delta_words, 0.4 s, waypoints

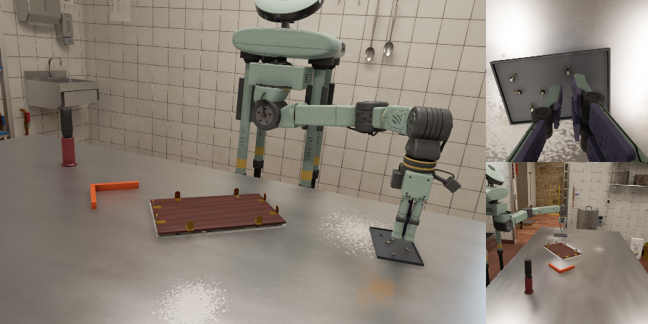R 391 353 731, 0 100 0, -33 0 -95, 10. Base. Camera 403, 2 29 96, 100 -8 0

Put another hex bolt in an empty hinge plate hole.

R right 7 down 18 near 3 tipaway 0 open 5 B500500500
